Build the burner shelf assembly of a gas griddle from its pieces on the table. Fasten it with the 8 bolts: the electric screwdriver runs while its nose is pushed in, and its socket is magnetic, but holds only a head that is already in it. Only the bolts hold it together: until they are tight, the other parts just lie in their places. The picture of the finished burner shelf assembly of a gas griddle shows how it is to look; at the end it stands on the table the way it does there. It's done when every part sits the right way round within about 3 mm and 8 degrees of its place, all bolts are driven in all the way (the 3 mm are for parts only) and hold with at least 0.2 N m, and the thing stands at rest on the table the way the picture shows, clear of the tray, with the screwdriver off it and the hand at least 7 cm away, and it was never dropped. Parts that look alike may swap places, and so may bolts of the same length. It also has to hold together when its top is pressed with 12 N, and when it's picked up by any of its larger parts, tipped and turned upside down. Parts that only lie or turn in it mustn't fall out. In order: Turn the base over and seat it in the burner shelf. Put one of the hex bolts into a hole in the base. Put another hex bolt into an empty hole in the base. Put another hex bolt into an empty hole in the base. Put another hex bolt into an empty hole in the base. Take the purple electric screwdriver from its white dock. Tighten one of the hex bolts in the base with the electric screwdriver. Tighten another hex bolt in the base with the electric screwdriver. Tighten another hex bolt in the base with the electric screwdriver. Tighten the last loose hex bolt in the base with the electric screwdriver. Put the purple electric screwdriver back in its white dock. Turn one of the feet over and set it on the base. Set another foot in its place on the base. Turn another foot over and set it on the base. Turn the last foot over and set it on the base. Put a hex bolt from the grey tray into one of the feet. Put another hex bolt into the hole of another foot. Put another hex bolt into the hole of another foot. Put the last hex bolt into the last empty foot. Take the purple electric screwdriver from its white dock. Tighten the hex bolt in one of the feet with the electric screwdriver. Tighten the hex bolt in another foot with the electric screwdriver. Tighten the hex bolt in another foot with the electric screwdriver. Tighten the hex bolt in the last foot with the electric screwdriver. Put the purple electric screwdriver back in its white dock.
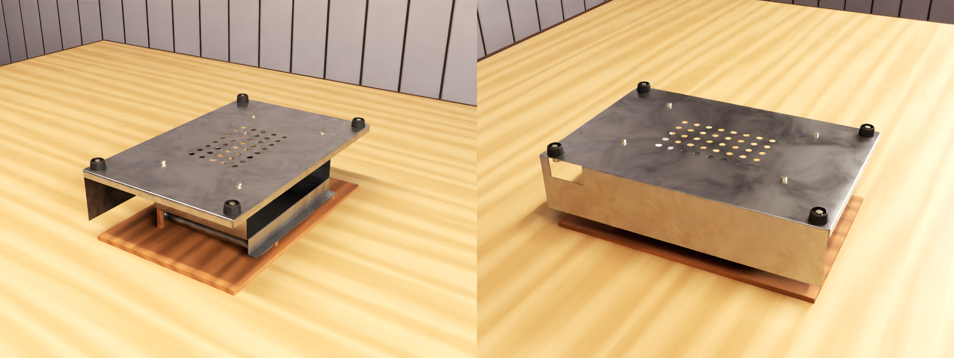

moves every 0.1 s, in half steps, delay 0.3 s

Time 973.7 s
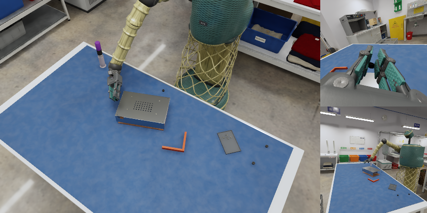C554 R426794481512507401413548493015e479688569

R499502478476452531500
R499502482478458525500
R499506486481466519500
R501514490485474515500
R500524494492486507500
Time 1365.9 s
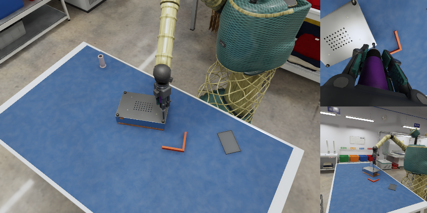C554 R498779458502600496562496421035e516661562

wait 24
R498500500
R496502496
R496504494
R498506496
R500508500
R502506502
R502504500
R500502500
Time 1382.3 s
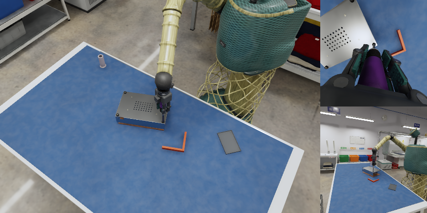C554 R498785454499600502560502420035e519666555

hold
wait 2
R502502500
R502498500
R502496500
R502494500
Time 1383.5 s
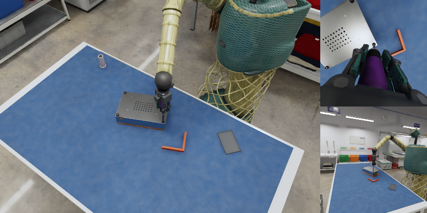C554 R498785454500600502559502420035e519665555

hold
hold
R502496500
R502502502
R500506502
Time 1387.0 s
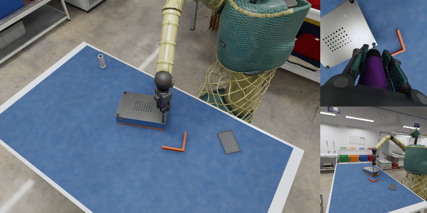C554 R498784455500600502559501419035e519665555

R500496500
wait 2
R502492502
R504486504
R506484504
R506484506
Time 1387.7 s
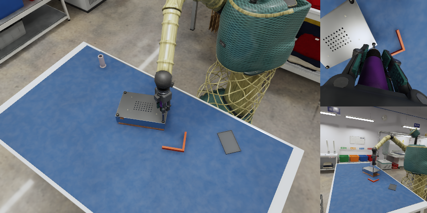C554 R498783455500600502559501419035e519665556

R504488504
hold
R502498500
hold
hold
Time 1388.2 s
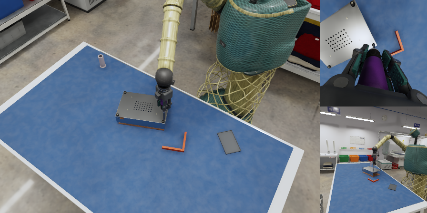C554 R499780456500600501559501419035e519663557

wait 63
R500494502
R502486504500506502500
R504480506500514502500
R505484512500526504500
R507492522500536506500
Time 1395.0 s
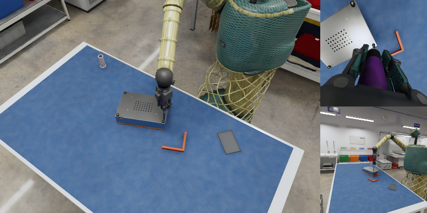C554 R499780456500600502559501419035e520663557

R510498533501546508500
R511496541501552510500
R517496551501558512500e550456505
R520496561501564512500e549456511
R518496565499566512500e543458517
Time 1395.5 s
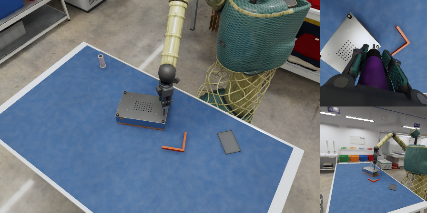C554 R501778462495600502529504404035e527655558

R518496565497564512500e533462524
R520498563495564510500e526466526
R520498563494566508500e520470527
R518498559492566503500
R517498555490562501500e525472524
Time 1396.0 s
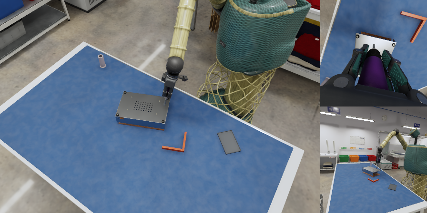C554 R505778479486599506469501405035e540643561

R513496545490556499500e508478529
R512494537490550497500
R508498529490542495500
R507498520490534495500
R505500512492522495500
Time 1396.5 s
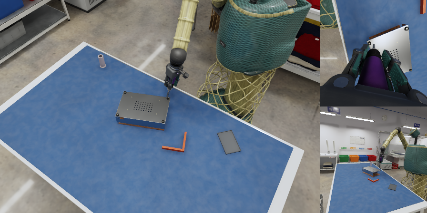C554 R509778493487599504422493438035e546635569

R504504506494512498500
R500504504498506498500
hold
hold
hold
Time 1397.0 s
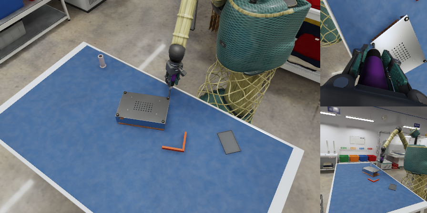C554 R511779498491600499410492458035e547632573

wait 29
R502498498500500502500
R504500496502500504500
R508502497506502506500e523502477
R508502495507502508500e522504475
R506504496506500506500
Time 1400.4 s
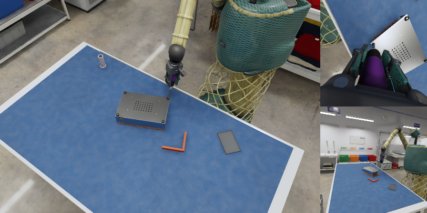C554 R511780498491600500409492459035e547633572

R502506498e492506495
R500506500
R498506502
R500504502
hold
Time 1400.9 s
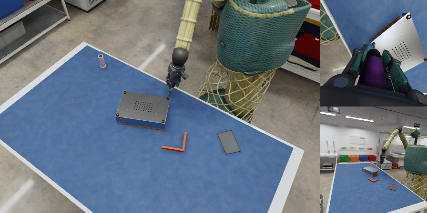C554 R512782497486599504410489459035e550634568

hold
R500498500
hold
hold
hold
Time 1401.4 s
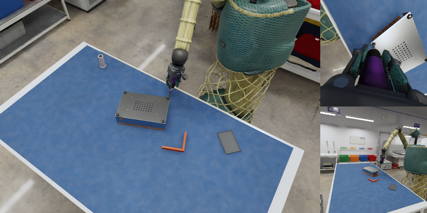C554 R512783497486599504410489459035e549634567

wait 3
R500498502
R500500504
R500502502
R500502500
R500500500
hold
hold
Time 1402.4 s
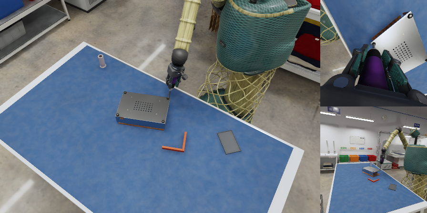C554 R512783497486599504410489459035e549634567

hold
hold
hold
hold
hold
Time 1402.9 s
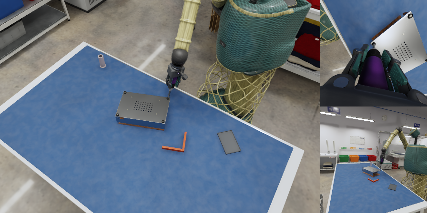C554 R512783497486599504410489459035e549634567

hold
R500498500
R502494500
R502492500502498500500
R502492500502494500500
R500496500500494500500
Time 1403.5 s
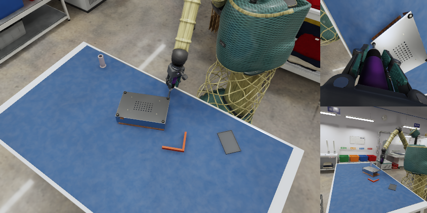C554 R512783497486599504410489459035e549634567

hold
hold
hold
hold
hold
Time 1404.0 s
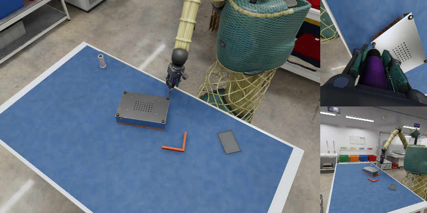C554 R512783497486599504411490456035e548634568

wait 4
R500500500
R500502500
R500502500
R500502500
hold
hold
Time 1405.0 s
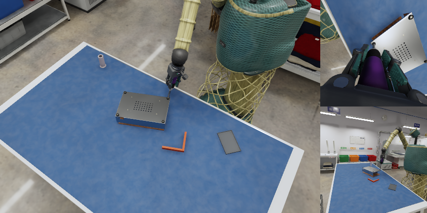C554 R512783497486599504411490456035e548635567

hold
hold
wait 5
R502496500
R502492500
R500492500500506500500e496500506
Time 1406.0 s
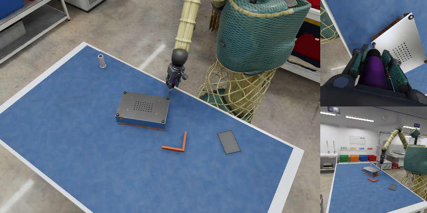C554 R512783497486599504411489456035e548635567

R500494500498514502500e494500506
hold
R500498500500504500500
hold
hold
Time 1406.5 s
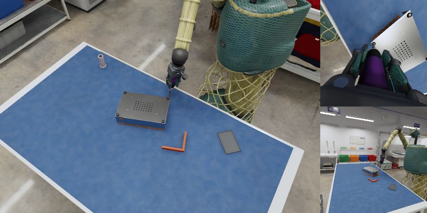C554 R512783497486599504409489461035e548634568

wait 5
R502498500
R502500498
R500504498
hold
R500502500
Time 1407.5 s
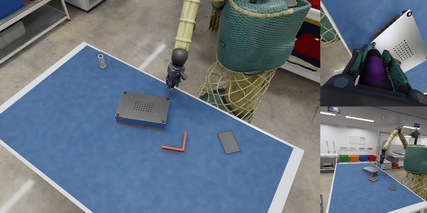C554 R512783497486599504408489462035e547634568

hold
hold
hold
hold
hold
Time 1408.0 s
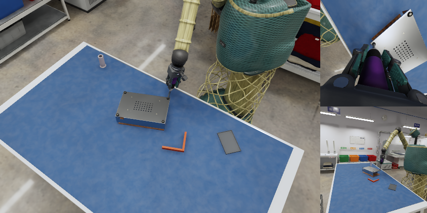C554 R512784497486599504408489462035e547635567

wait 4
R498494500498500500500
R496492502498500498500
R494492504498500496500
R492496503498500494500
R490496503499500492500
R490496503497500492500
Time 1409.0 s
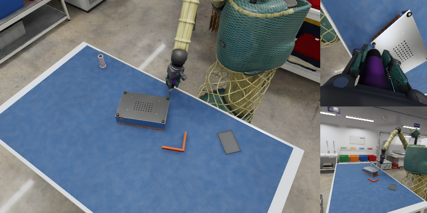C554 R511783497487599504408489462035e546635569

R490496503497500492500
R492496503499500492500
R492496503499500492500
R490498503497500492500
R490498503496500494500
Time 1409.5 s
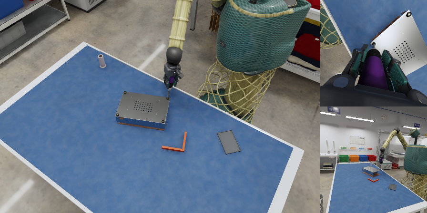C554 R508783498494600502408495462035e537637575

R494496502498500496500
R498496500
hold
hold
hold
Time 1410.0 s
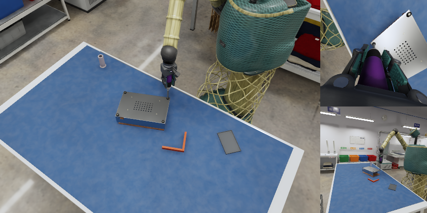C554 R506783499501600500407501462035e529639580

hold
hold
hold
hold
hold
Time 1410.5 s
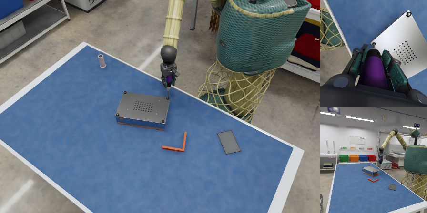C554 R506783499501600500407501462035e529639580

hold
R502498500
R502500500
hold
R500500500
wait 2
R502500500
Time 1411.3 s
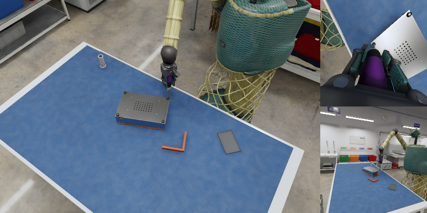C554 R506783499501600500407501462035e529639580

hold
hold
hold
hold
hold
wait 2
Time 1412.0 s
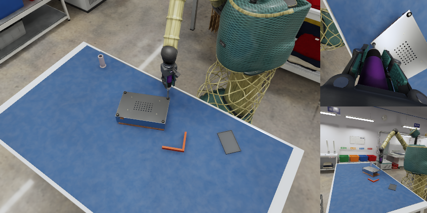C554 R506783499501600500407500462035e529639579

hold
R500498500
R500496500
R500494500
hold
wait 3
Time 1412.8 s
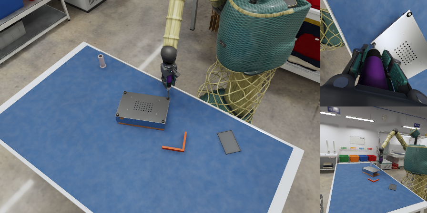C554 R506783499501600500407501462035e529639580

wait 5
R500498500
R500500500
hold
hold
R502500502
hold
hold
